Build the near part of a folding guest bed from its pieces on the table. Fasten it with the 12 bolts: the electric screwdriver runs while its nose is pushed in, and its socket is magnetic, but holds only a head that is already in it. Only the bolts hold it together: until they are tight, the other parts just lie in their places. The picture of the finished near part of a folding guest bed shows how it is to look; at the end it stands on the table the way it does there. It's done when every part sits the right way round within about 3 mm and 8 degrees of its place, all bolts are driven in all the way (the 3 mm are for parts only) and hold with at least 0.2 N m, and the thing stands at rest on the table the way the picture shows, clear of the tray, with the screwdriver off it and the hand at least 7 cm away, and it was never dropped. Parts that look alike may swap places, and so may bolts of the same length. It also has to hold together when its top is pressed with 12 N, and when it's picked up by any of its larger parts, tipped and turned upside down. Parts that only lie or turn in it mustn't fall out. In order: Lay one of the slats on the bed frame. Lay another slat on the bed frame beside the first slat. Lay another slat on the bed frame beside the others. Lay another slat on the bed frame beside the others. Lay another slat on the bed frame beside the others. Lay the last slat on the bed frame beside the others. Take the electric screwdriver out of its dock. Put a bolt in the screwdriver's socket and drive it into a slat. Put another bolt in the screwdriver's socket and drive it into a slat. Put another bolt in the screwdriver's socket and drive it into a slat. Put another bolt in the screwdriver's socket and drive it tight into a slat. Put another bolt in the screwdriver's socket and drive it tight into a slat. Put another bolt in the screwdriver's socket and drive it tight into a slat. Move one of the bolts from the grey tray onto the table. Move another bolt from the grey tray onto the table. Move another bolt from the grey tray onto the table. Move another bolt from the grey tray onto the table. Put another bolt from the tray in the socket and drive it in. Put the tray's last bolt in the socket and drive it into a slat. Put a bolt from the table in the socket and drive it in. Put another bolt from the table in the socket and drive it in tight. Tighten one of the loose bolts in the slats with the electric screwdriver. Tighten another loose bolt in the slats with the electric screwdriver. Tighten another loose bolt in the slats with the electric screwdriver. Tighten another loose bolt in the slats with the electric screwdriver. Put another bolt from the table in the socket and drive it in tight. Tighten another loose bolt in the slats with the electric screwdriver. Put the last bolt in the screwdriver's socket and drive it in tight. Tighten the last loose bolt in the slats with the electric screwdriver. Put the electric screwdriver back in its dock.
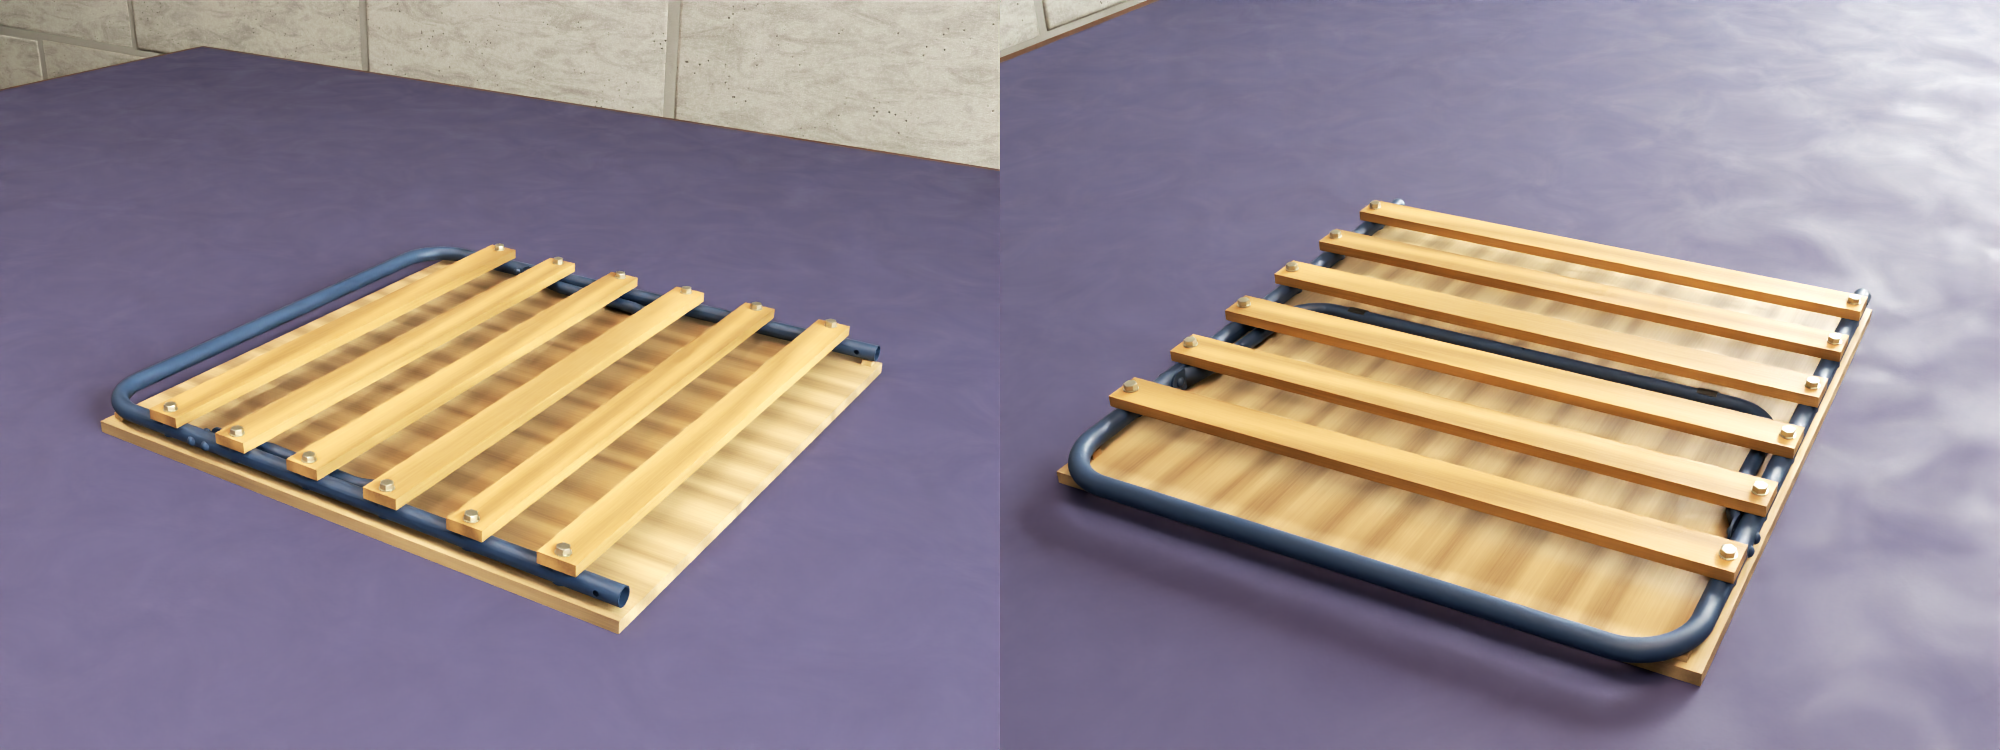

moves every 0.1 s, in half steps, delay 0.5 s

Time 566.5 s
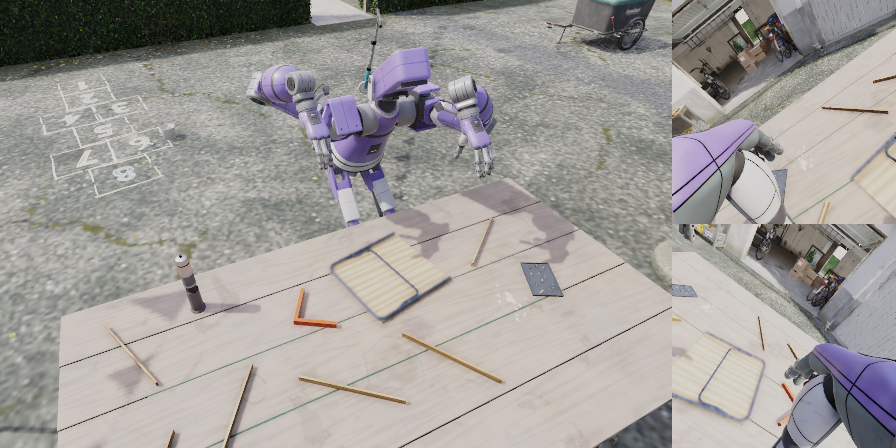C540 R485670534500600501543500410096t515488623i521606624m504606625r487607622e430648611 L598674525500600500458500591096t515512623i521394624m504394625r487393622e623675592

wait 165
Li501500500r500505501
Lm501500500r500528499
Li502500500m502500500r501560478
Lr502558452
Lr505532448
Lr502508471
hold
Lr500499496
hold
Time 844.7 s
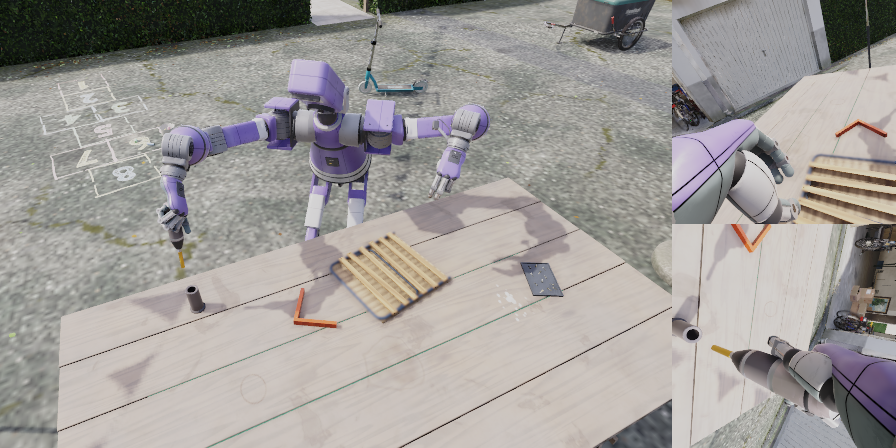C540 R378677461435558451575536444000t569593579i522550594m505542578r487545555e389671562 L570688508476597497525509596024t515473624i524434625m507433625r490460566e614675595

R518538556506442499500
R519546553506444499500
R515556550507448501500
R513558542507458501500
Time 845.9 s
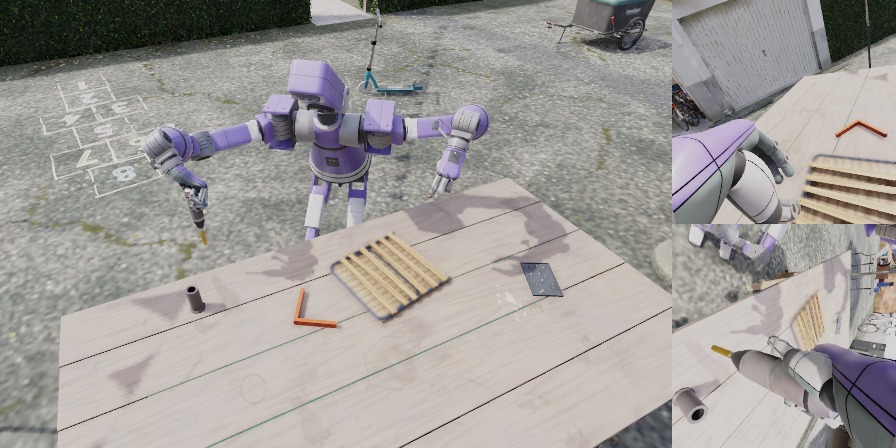C540 R391694489503564423586538535000t569593579i521549593m505542578r487545555e375686578 L570687508476597497525509596024t515473624i524434625m507433625r490460566e614675595

B498508509
B497515518
R505496502501500502500 B495521525
B494527531
B493531536
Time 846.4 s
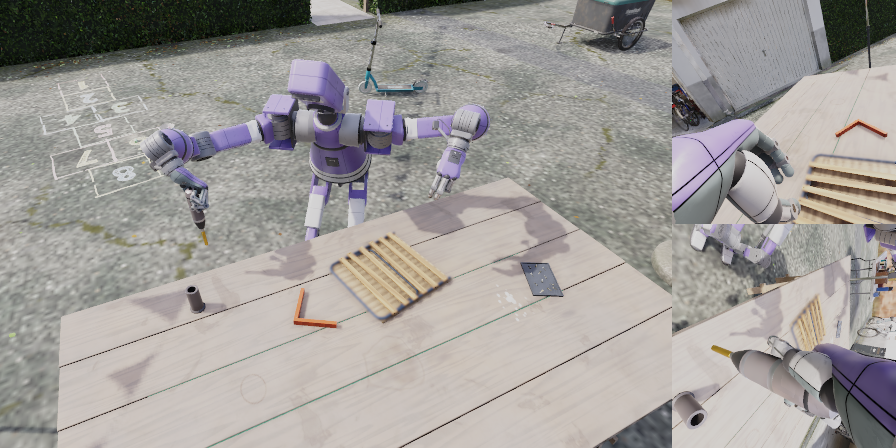C540 R391694489504564424586537536000t569593579i521549593m505542578r487545555e376686577 L570687508476597497525509596024t515473624i524434625m507433625r490460566e614675596

B493534540
B492535542
B492534541
B492533540
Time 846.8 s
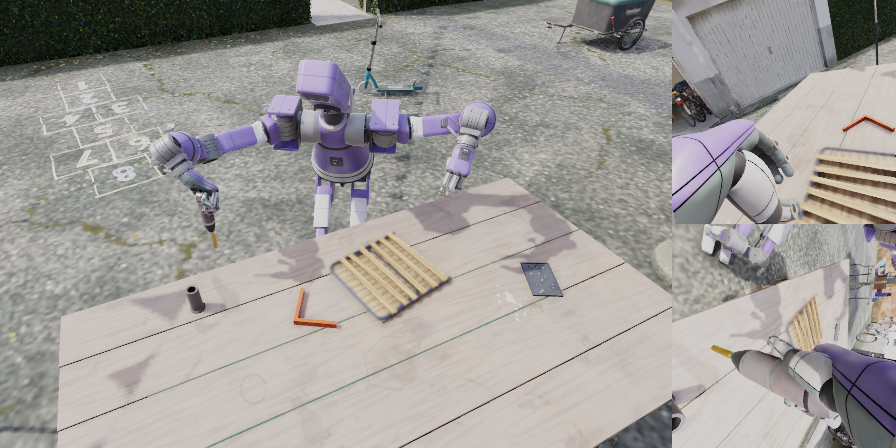C540 R406694484508564424583537541000t569593579i521549593m505542578r487545555e388686570 L584687513476597495519509598024t515473624i524434625m507433625r490460566e625675604

B493531537
B494527532
B495521525
B497515518
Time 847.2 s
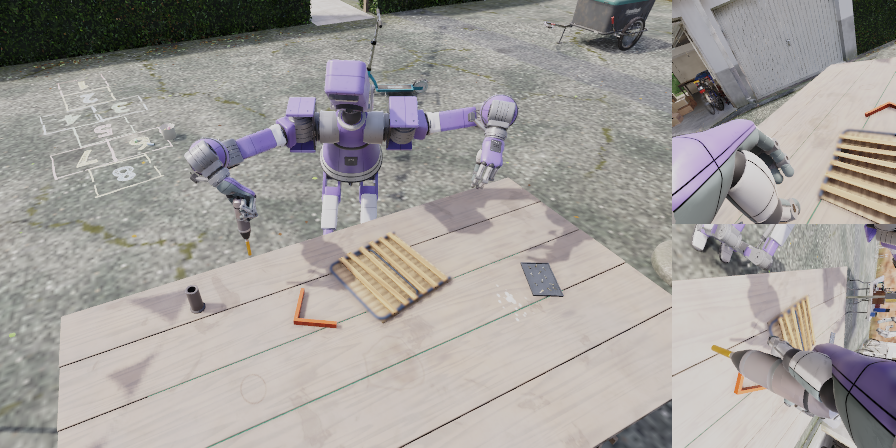C540 R438694476517564425578538550000t569593579i521549593m505542578r487545555e411686559 L612688525477597493508509599024t515473624i524434625m507433625r490460566e642675621

B498508510
B500504505
B501505506
B501511514
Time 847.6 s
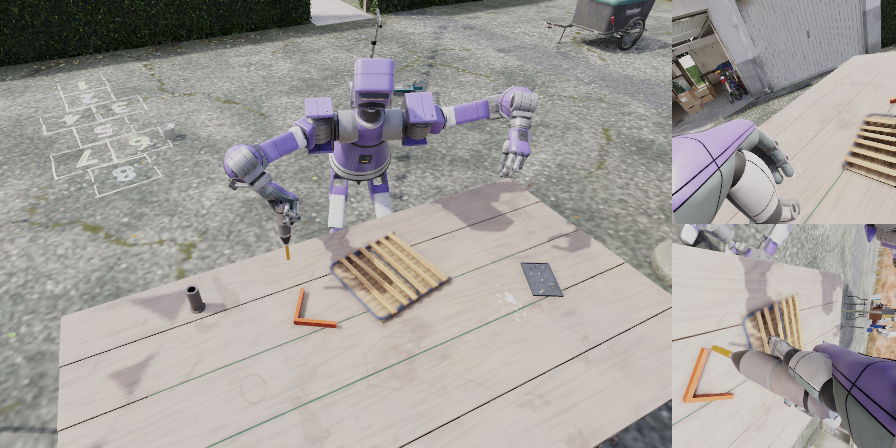C540 R468694472524564427572538558000t569593579i521549593m505542578r487545555e430686552 L636688539477597490497509600024t515473624i524434625m507433625r490460566e654675637

B502519522
B502525529
B503530534
B503534539
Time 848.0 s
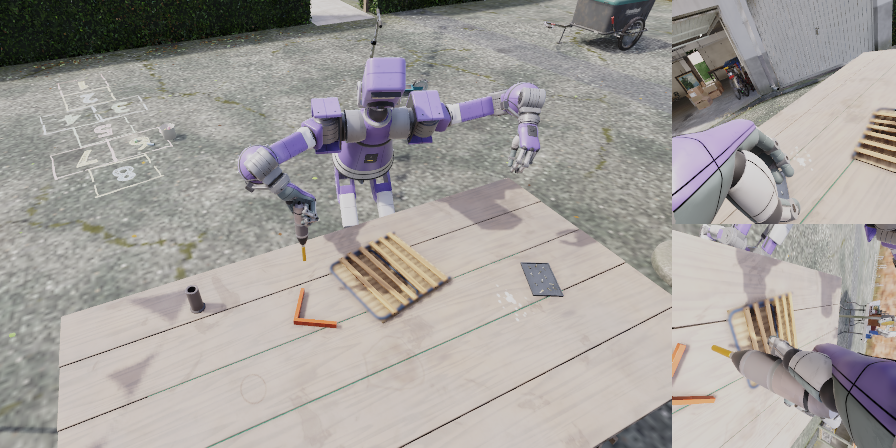C540 R476694471526564428571538560000t569593579i521549593m505542578r487545555e435686550 L641687544478597489494509599024t515473624i524434625m507433625r490460566e657675640

B503536541
B502536542
B502535541
B502532539
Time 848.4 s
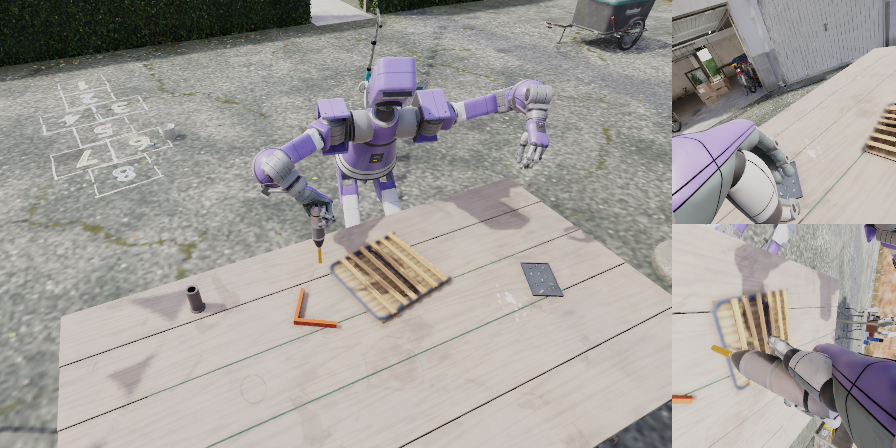C540 R496694468532564430566538565000t569593579i521549593m505542578r487545555e452686544 L656688552479597488487509599024t515473624i524434625m507433625r490460566e666675651

B503529534
B502524529
B502518521
B501511513
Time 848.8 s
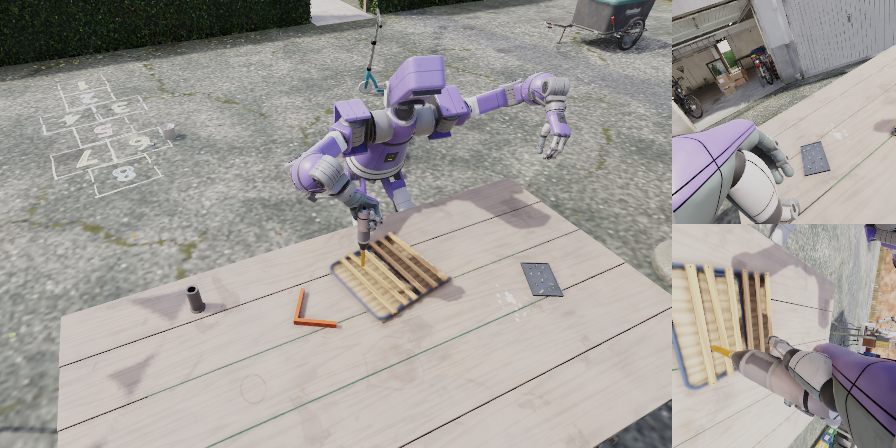C540 R531694466540564435558538572000t569593579i521549593m505542578r487545555e479686536 L680688569480597486476509597024t515473624i524434625m507433625r490460566e678675669

Rr500501497 B501505506
hold
hold
hold
